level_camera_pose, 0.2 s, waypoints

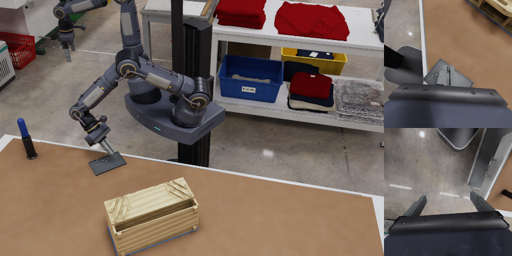R -594 875 1709, 0 100 0, 7 0 -100, 110. L -340 1108 1240, 56 78 -27, -42 -1 -91, 6. Base. Camera 1186, 1 62 79, 100 -2 0
R352719677500600500507500400110 L415777560556578473458499409006 B500500500

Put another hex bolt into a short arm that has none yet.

R352719677500600500508500400110 L417767553546585476459497409000
